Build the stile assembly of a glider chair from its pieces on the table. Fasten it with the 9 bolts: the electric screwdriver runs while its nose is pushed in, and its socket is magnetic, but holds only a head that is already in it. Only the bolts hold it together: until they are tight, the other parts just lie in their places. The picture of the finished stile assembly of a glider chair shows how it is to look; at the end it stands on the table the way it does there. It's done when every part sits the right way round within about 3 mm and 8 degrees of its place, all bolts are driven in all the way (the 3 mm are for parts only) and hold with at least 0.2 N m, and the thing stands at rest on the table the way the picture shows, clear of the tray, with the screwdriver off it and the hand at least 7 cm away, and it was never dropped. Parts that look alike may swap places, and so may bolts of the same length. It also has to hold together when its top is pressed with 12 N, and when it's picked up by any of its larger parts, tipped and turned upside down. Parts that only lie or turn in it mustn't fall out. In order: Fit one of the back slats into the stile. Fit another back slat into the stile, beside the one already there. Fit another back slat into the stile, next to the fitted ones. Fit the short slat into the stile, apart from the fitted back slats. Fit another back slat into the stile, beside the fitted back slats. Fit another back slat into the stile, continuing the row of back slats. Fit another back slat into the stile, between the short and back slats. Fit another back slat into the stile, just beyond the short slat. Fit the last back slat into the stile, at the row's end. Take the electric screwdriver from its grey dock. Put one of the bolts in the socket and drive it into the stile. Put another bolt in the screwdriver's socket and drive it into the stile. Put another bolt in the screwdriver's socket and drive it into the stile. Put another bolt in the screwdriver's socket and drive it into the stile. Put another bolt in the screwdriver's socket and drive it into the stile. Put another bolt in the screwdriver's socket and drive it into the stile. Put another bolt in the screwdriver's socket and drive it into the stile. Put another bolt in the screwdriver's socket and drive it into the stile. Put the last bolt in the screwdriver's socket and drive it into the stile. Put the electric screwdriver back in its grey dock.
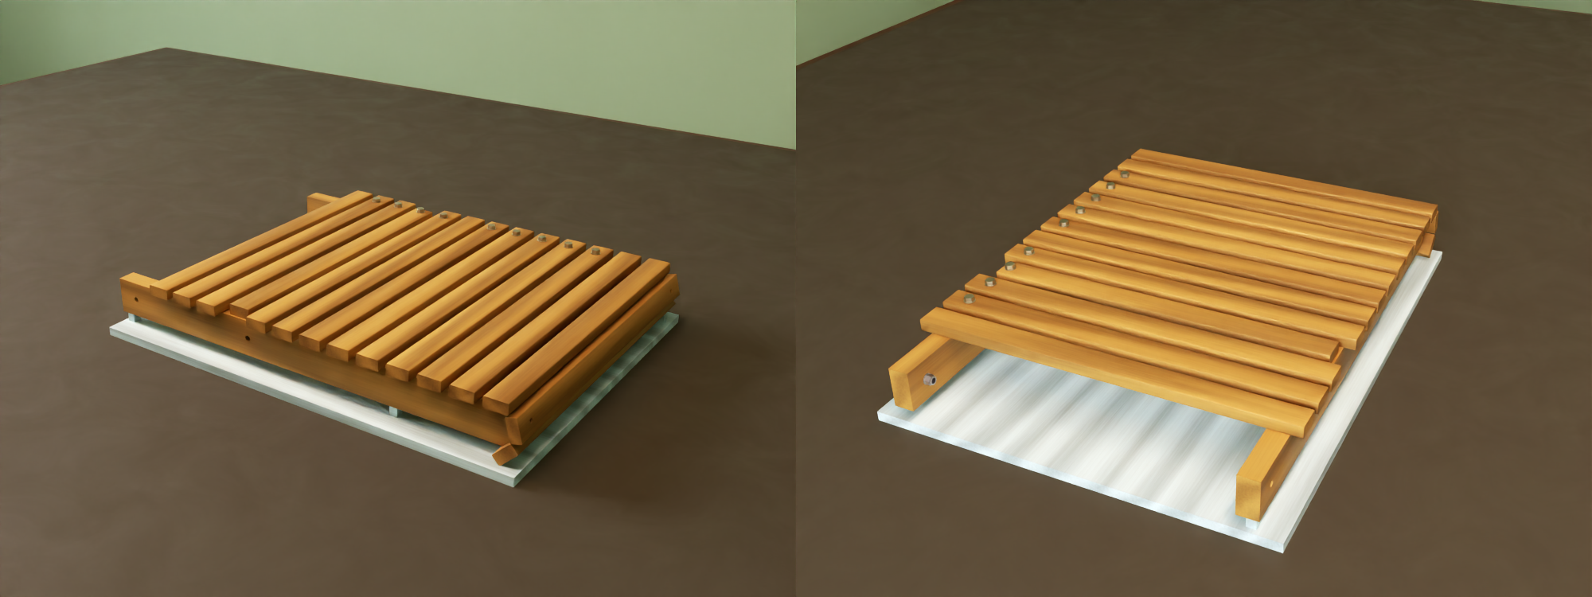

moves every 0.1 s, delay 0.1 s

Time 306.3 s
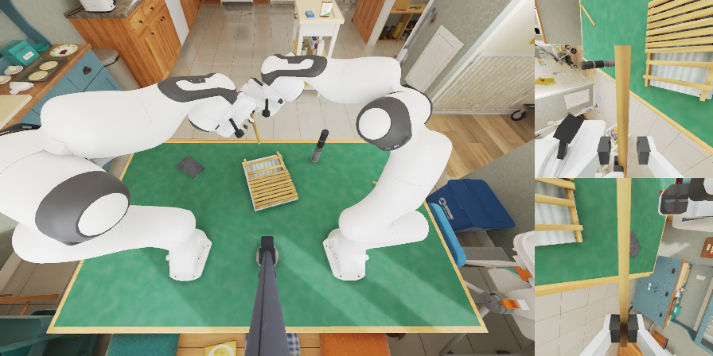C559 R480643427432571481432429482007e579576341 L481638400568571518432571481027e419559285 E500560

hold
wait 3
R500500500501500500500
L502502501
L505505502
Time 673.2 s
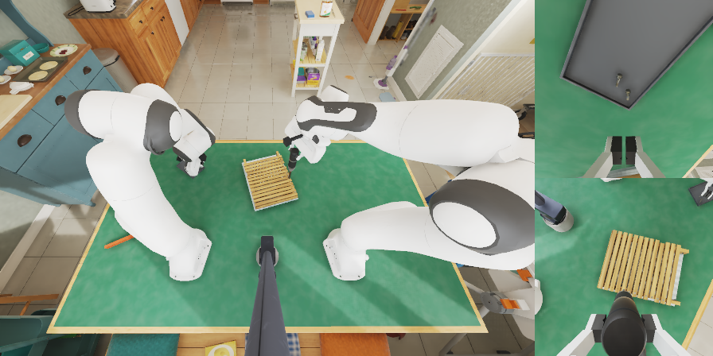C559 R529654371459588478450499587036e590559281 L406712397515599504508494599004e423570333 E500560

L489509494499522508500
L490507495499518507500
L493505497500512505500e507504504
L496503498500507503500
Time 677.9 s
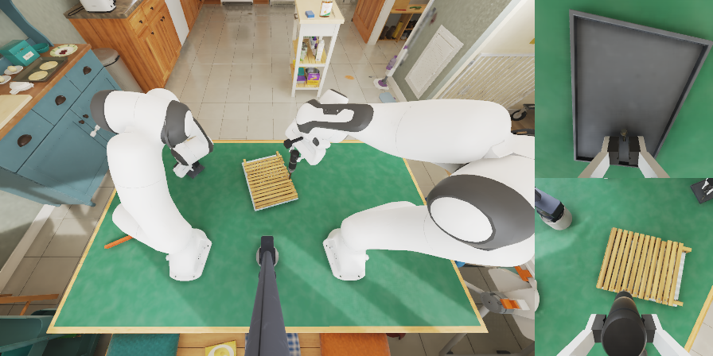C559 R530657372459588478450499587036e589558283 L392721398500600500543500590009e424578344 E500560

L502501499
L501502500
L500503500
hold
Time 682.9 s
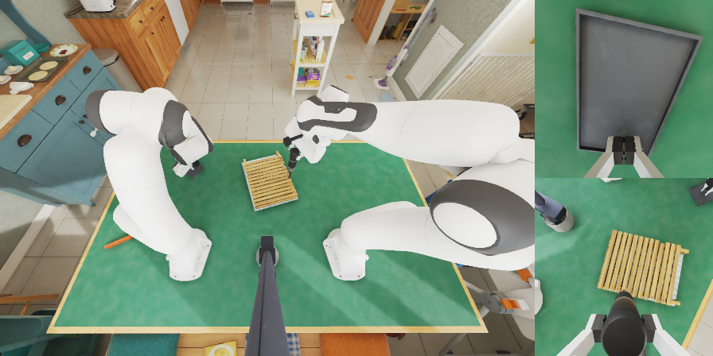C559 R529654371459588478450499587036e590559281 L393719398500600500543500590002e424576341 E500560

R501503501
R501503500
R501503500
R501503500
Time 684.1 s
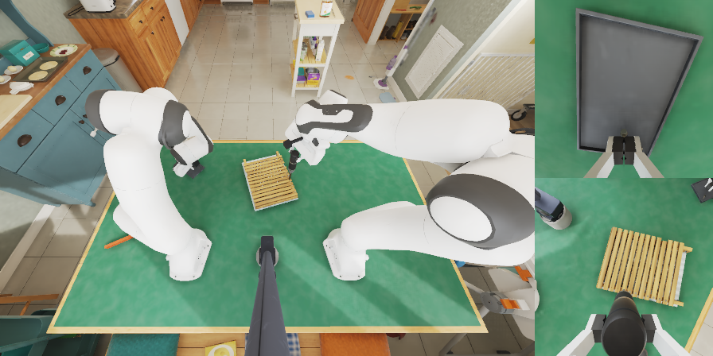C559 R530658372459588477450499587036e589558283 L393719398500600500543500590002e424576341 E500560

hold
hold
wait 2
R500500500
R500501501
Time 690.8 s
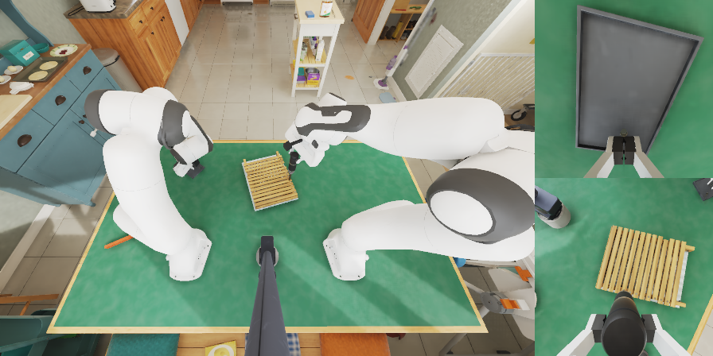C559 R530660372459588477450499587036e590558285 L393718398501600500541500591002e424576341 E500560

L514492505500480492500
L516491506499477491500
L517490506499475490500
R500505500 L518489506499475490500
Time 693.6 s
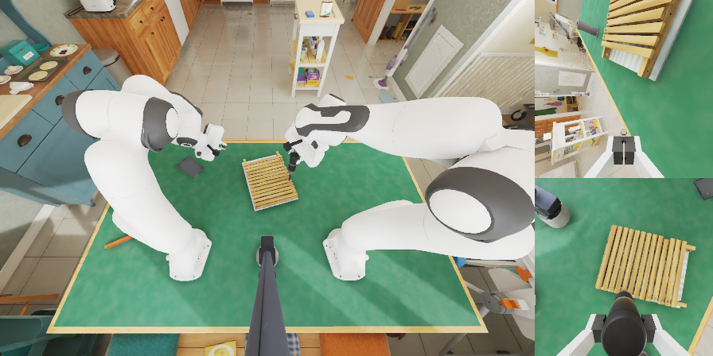C559 R530661372459588477450499587036e590558286 L443693416580556521458577452002e420571334 E500560

L517493506481488485500
L516494506481489485500
L515494506481489485500
L516494506481490485500
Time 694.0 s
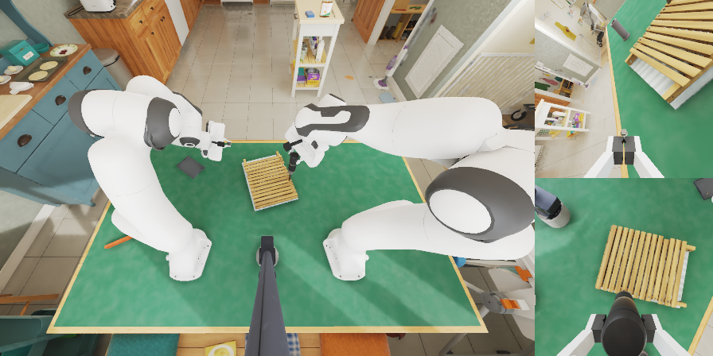C559 R530661372459588477450499587036e590558286 L450690419587544522486565426002e420572337 E500560

L517494506480491484500
L517494505479492484500
L517494505479493484500
L516494506480494485500
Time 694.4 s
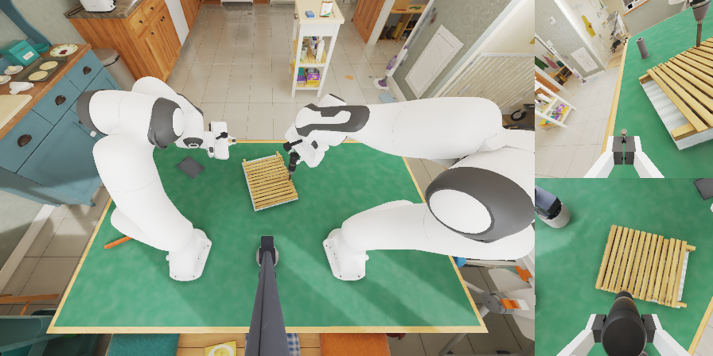C559 R530661372459588477450499587036e590558286 L458687421592530524511539409002e421575340 E500560

L515495505481495486500e505507507
L512495505484495487500
L510497503488497490500
L506498503492498494500
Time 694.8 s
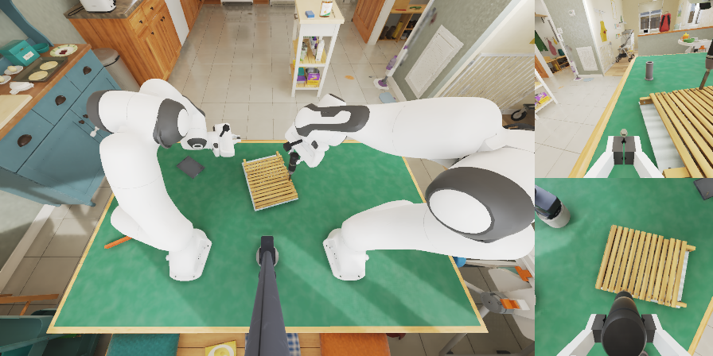C559 R530661372459588477450499587036e590558286 L464685424595517525524508403002e422577343 E500560

L503499501496499497500
hold
hold
hold
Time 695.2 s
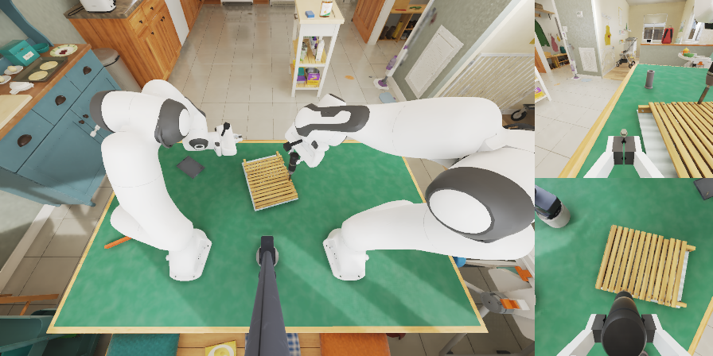C559 R530661372459588477450499587036e590558286 L466684424596514525526500403002e422578344 E500560

hold
hold
hold
hold
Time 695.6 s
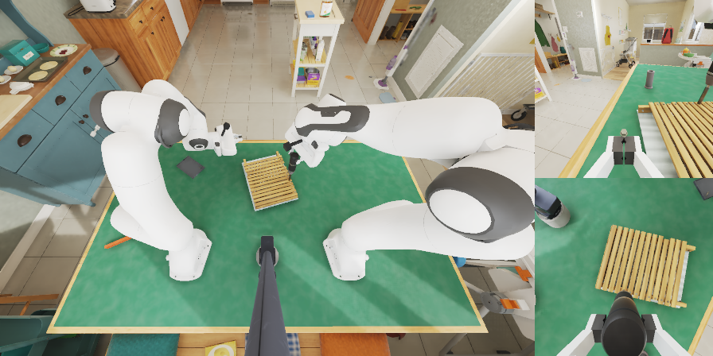C559 R530661372459588477450499587036e590558286 L466684424596514525526500403002e422578344 E500560

hold
hold
R499503500
R498501501
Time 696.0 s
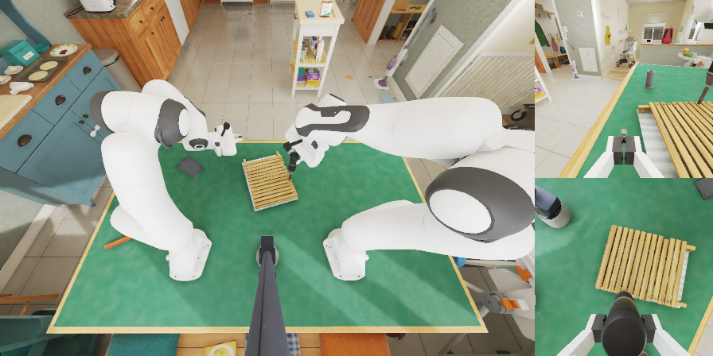C559 R530661372459588477450499587036e590558286 L466684424596514525526500403002e422578344 E500560

R497499503499500499500
R496499506497500498500
R494501509495500497500
R493502512493500496500
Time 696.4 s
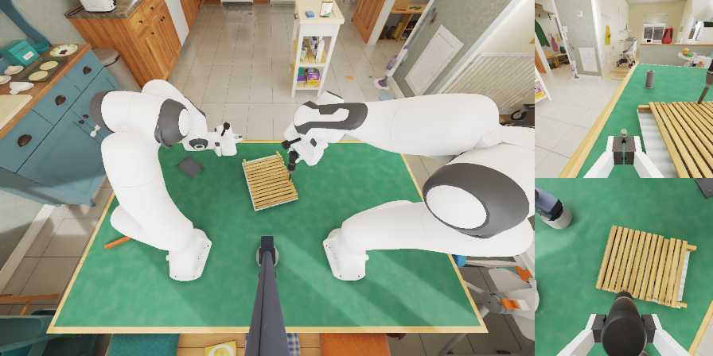C559 R529660373461589475450503587036e589558288 L466684424596514525526500403002e422578344 E500560

R492503513493500496500
R493504513493500496500
R493504513493501496500
R493504513492501496500
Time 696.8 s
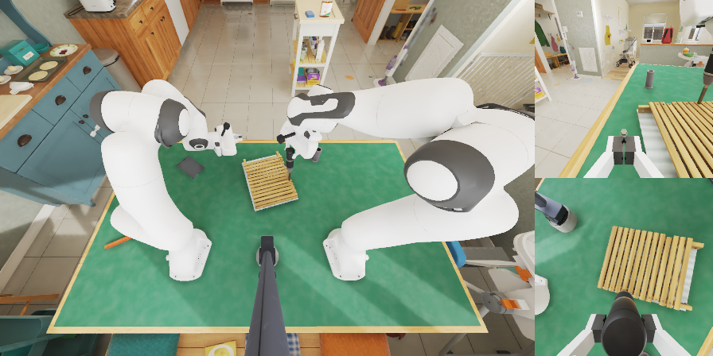C559 R526661378466588467450513586036e585559299 L466684424596514525526500403002e422578344 E500560

R492505513492500496500
R492505512492500496500
R493505512493500496500
R495505509494500497500
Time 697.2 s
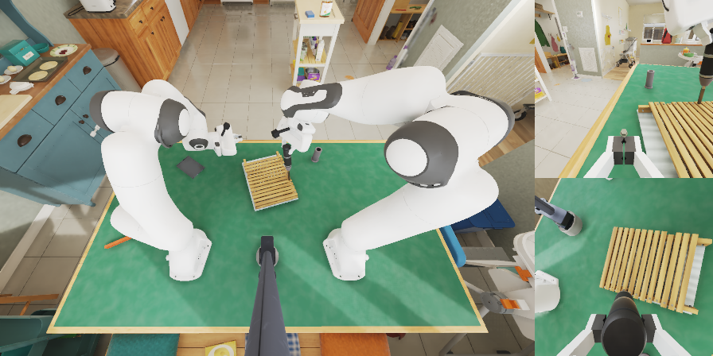C559 R522662383472585456452527584036e581561311 L465684424596514525526500403002e422578344 E500560

R496504506496500498500
R498502503
hold
R500498500
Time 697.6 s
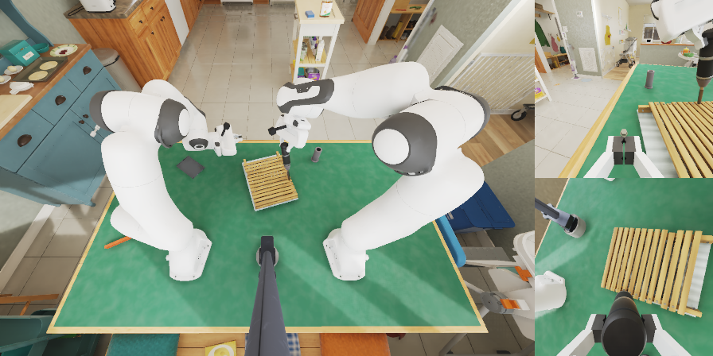C559 R520663387475583450453535581036e579563318 L466684424596514525526500403002e422578344 E500560

R500496500
R499490500
R496484502
R489477508501500502500
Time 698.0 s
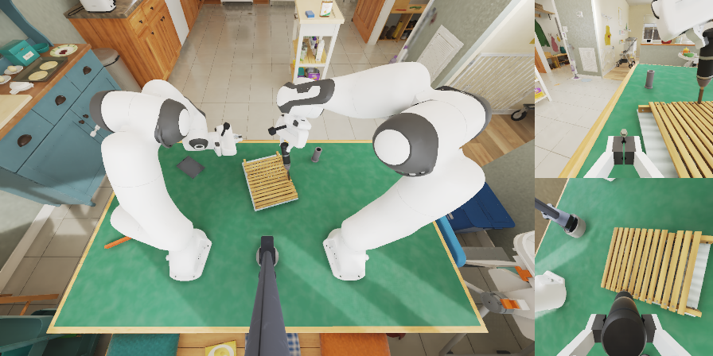C559 R520662387475583451453534581036e579563317 L465684424596514525526500403002e422578344 E500560

R481474513503500503500
R472472519505500503500
R465471523505500503500
R461472526506500504500
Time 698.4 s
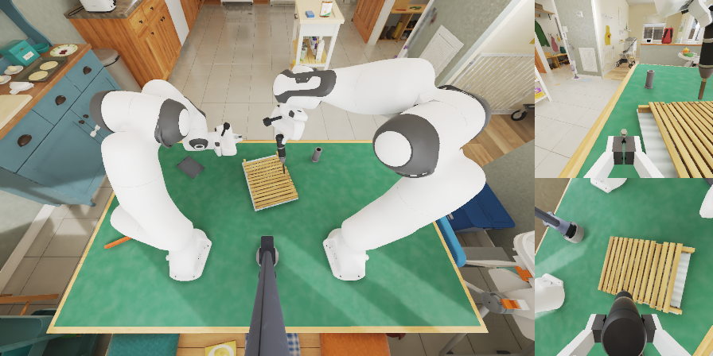C559 R513652392473585454452529583036e578563317 L466684424596514525526500403002e422578344 E500560

R460474526506501505500
R459474526506501504500
R460474527506501504500
R459474526506500504500
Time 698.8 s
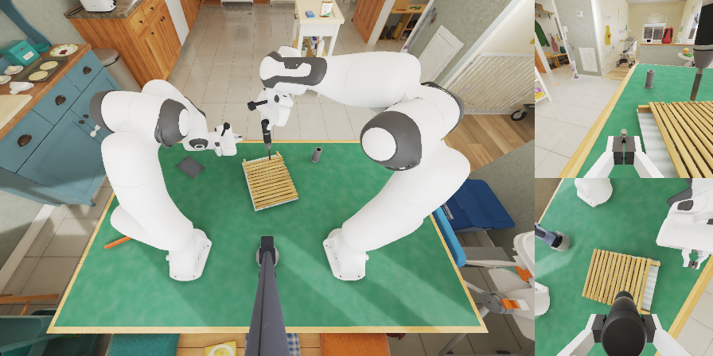C559 R496641403468587462451520585036e574566324 L465684424596514525526500403002e422578344 E500560

R459474527506500504500
R459474527506500504500
R460474526506500504500
R464476523506500504500
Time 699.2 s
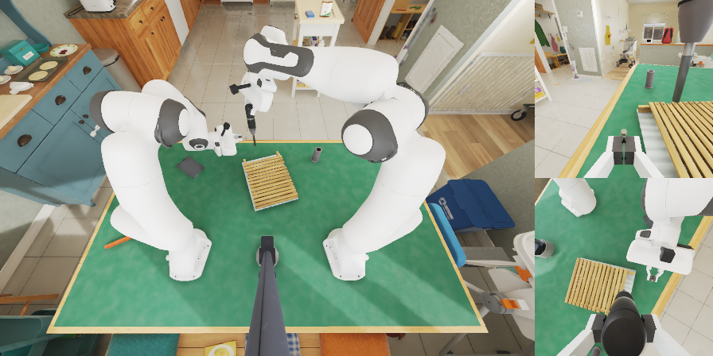C559 R481631413464588468451511586036e567573334 L465684424596514525526500403002e422578344 E500560

R469480520506500504500
R478491514505501503500
R488502508503501502500
R495507503
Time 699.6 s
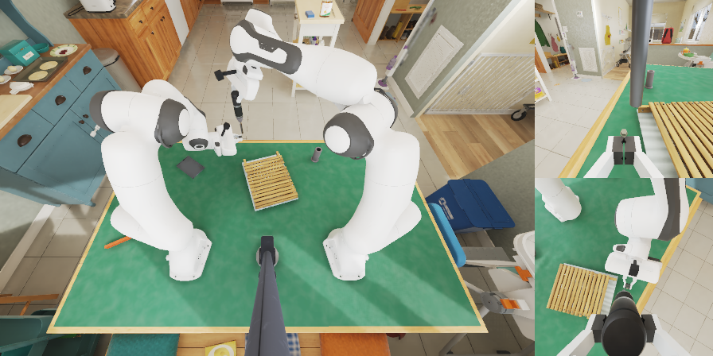C559 R466622423460589476450501587036e560582341 L466684424596514525526500403002e422578344 E500560

R499506502
R500503501
R501501500
hold
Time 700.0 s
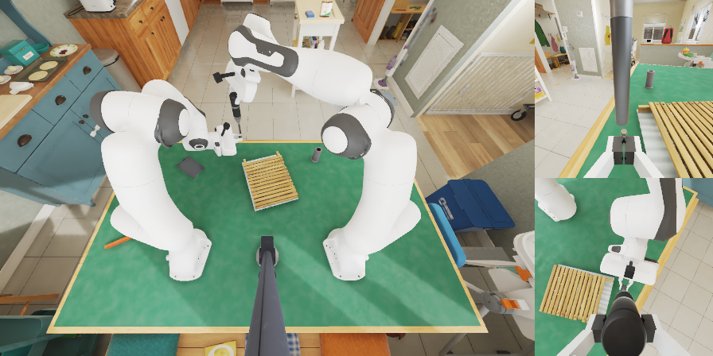C559 R464625424459588477451499587036e560583341 L465684424596514525526500403002e422578344 E500560

hold
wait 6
R501500500
R501502500
R501505500
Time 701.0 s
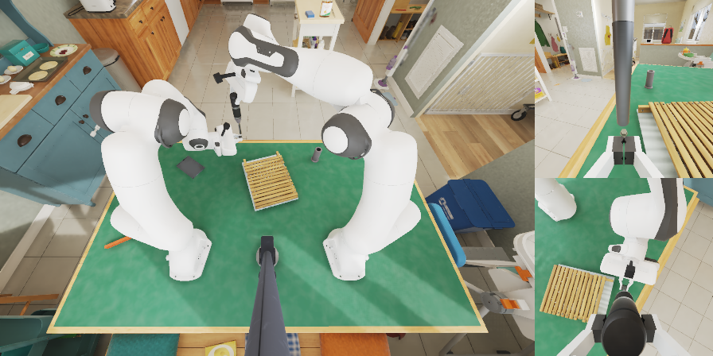C559 R464625424459588477451500587036e560582341 L466684424596514525526500403002e422578344 E500560

R501506500
R501505500
R501504500
R500504500
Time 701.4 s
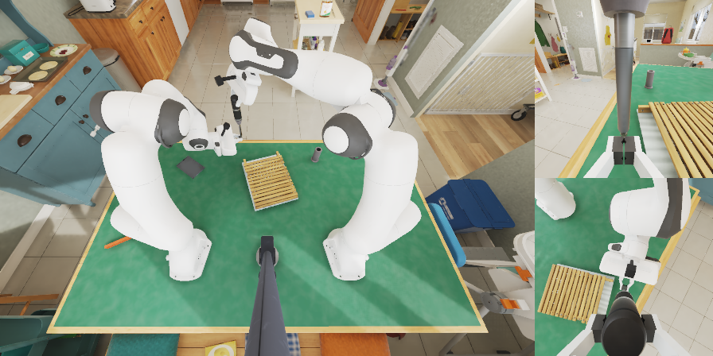C559 R465628424459588477451500587036e560582341 L466684424596514525526500403002e422578344 E500560

R500503500
R500503500
R500504500
R500505500
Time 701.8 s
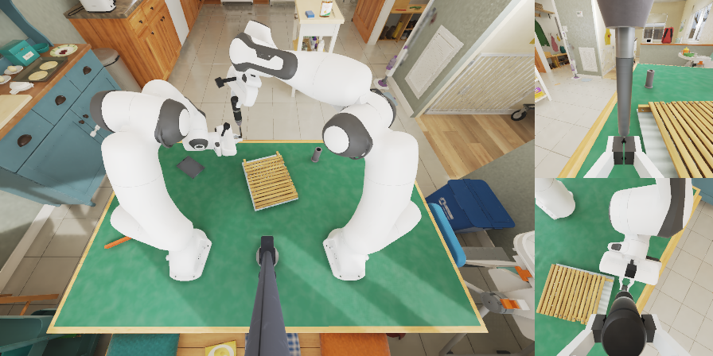C559 R465629424459588477451500587036e560582341 L465684424596514525526500403002e422578344 E500560

R500506500
R500506500
R500507500
hold
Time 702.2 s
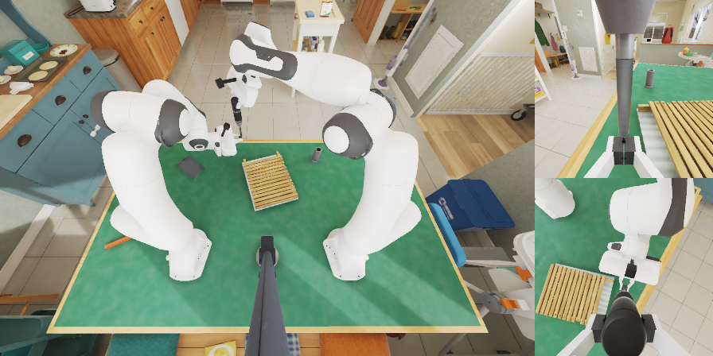C559 R465630424459588477451500587036e560582341 L465685424596514525526500403001e422578344 E500560

hold
hold
hold
R500502499
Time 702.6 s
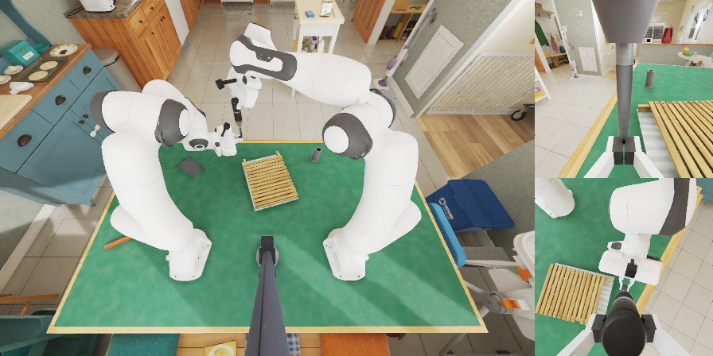C559 R465631424459588477450500587036e560582341 L465685424596514525526500403001e422578344 E500560

R500500499
R500499499
R499499499 L500498500
L500499500
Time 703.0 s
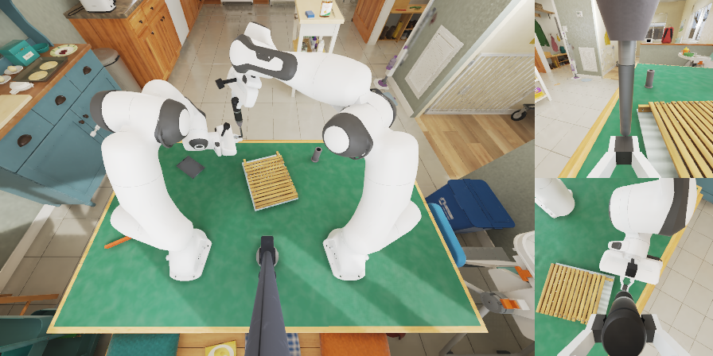C559 R465630424460589477451500587036e560582341 L465684424596514525526500403000e422578344 E500560

R500499500500500500500 L500500500
hold
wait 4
L500500500500500500514
L500500500500500500512
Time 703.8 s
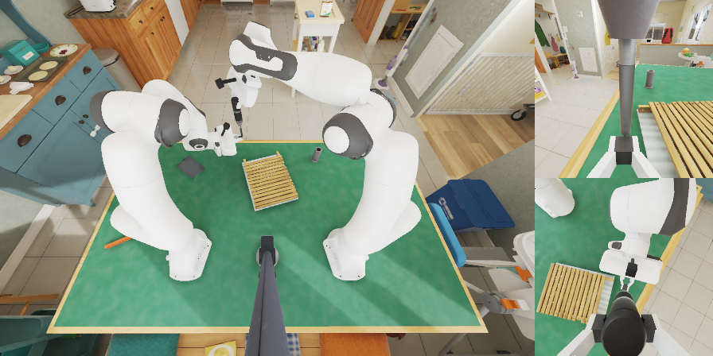C559 R465630423460589478451500587036e560582341 L465684424596514525526500403000e422578344 E500560

hold
hold
R500497500
R500493500
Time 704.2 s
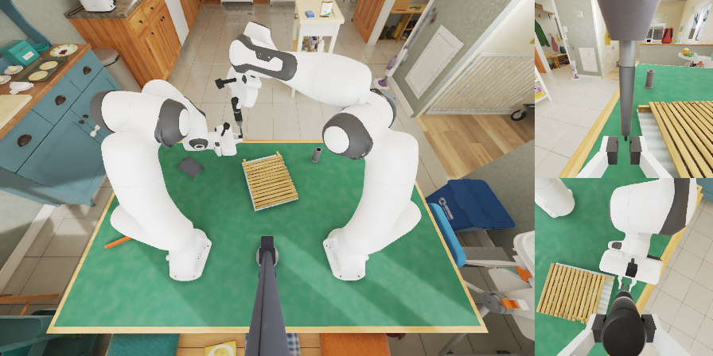C559 R465630423460589478451500587036e560582341 L465684424596514525526500403012e422578344 E500560

R500489500
R500486500
R500486500500500501500
R500487501
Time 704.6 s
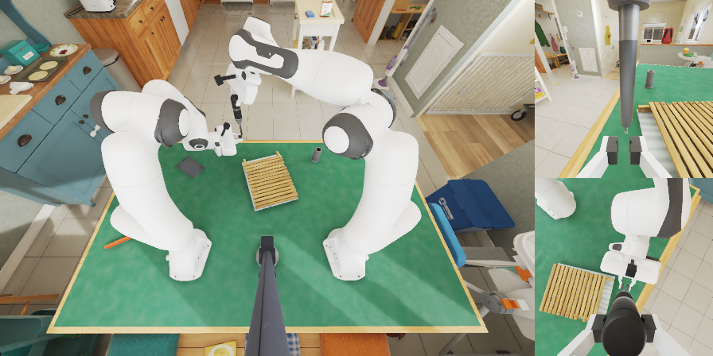C559 R465626423460589478451500587036e560582341 L465684424596514525526500403012e422578344 E500560

R500489501
hold
hold
hold
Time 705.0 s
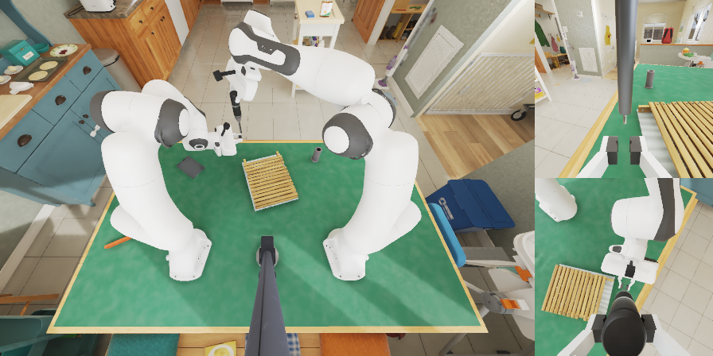C559 R465623424459588478451499587036e560582341 L465684424596514525526500403012e422578344 E500560

hold
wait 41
R502498499 L497499499
R504497497 L492499497
R510499491 L487499496502500502500
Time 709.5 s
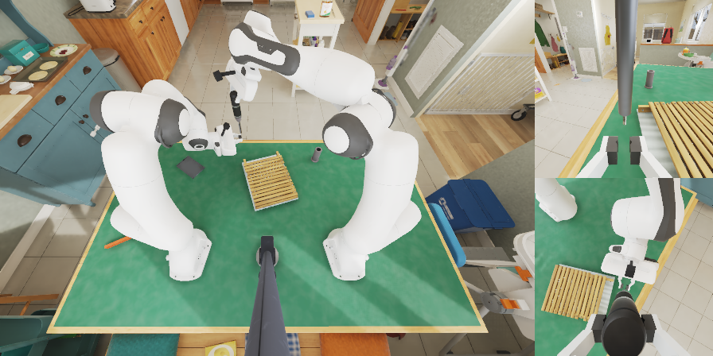C559 R465623423459588477451499587036e560582341 L465684424596514525526500403012e422578344 E500560

R517502485 L484500495505501504495
R526506478 L482500495509503507500
R533510473 L480502494513504511500
R537512469 L483503494517505514500
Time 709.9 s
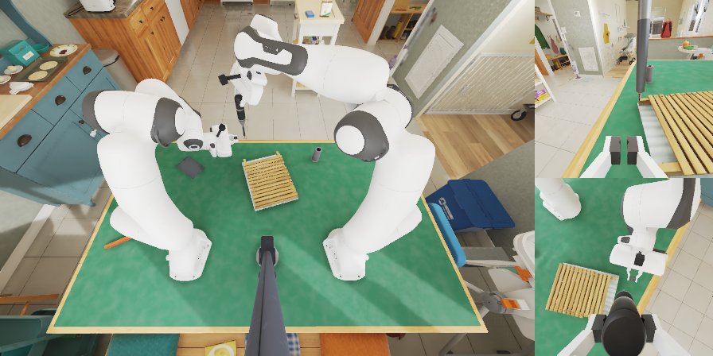C559 R472624417459588478451499587036e566574333 L459684422595517525524508403004e420576342 E500560

R538513467499499499500 L485505494519506515500
R538513467 L486506495520507516500
R538513467 L486507494520507517500
R538512467 L486506494520508517500
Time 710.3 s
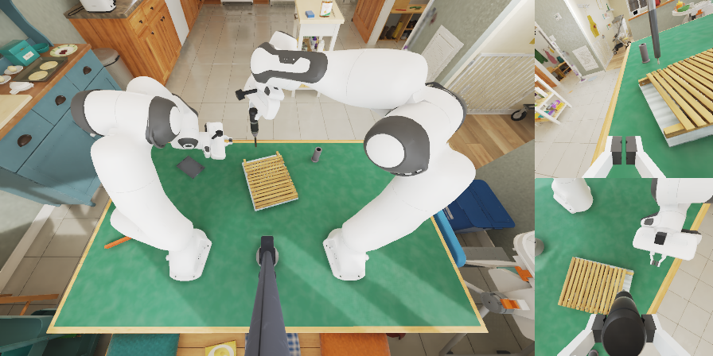C559 R485630406458588478451499587036e575564317 L452686420593529524513535407004e419573339 E500560

R539512466 L485506494519510517500
R539512467 L486506494519511516500
R538512467 L487506495518511516500
R538513467 L486507495518512516500
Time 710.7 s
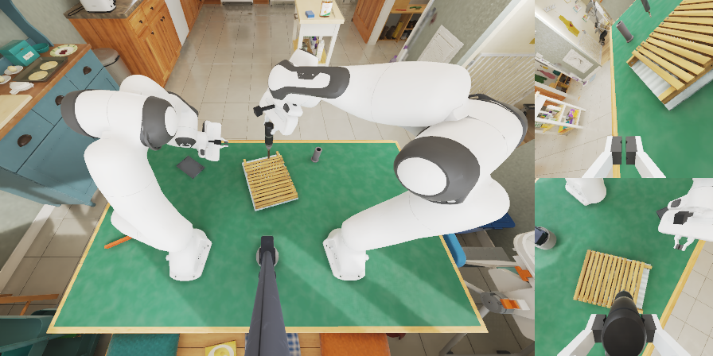C559 R504636390458588478451499587036e582559300 L445689417586545522486564425004e418571335 E500560

R538513468 L486507495517513516500
R537513469 L486508494517514516500
R535514470 L486507494516515516500
R529516475 L486507494516515516500
